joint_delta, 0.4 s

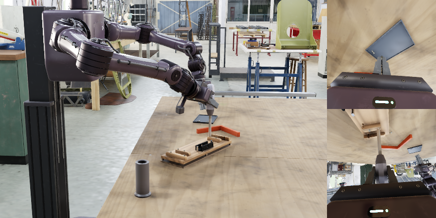R joints 74 59 -92 108 -19 -5 78, 583 -82 927, 55 65 -53, -76 64 0, 29. L joints 84 60 -98 87 -61 5 61, 547 305 826, 17 -24 -96, 83 55 1, 2. Torso joints 689. Base. Camera 561 -1653 1265, -10 97 -22, 99 10 0

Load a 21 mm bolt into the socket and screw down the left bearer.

R517499483501499502511471 L523555440592654528222498 T494 B500500500
